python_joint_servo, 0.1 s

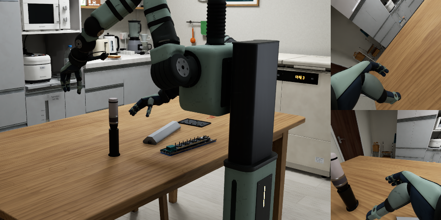R joints 109 41 34 128 -14 33 -21, 451 -35 907, 2 76 -65, 100 -2 0, 81, tips 12 -11 103, 18 88 105, 3 90 105, -10 90 102. L joints 161 -9 -32 125 -31 -4 -9, 469 291 1049, 0 0 -100, -100 -1 0, 55, tips 13 -6 104, 20 -73 105, 6 -73 105, -9 -34 55. Torso joints 715. Base. Camera -766 1222 1326, 63 -74 -23, -76 -65 1
right.servo_j([1.910, 0.708, 0.601, 2.232, -0.237, 0.574, -0.368])
right.gripper.move(0.081)
right.move_thumb(0.012, -0.011, 0.103)
right.move_index(0.018, 0.088, 0.105)
right.move_middle(0.003, 0.090, 0.105)
right.move_ring(-0.010, 0.090, 0.102)
left.servo_j([2.802, -0.156, -0.563, 2.175, -0.542, -0.073, -0.162])
left.gripper.move(0.055)
left.move_thumb(0.013, -0.006, 0.104)
left.move_index(0.020, -0.073, 0.105)
left.move_middle(0.006, -0.073, 0.105)
left.move_ring(-0.009, -0.034, 0.055)
torso.move(0.715)
base.move(0.000, 0.000, 0.000)

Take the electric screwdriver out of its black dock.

right.servo_j([1.775, 0.750, 0.622, 2.188, -0.447, 0.484, -0.472])
right.gripper.move(0.080)
right.move_thumb(0.012, -0.011, 0.104)
right.move_index(0.018, 0.089, 0.105)
left.move_thumb(0.013, -0.005, 0.104)
left.move_index(0.020, -0.074, 0.105)
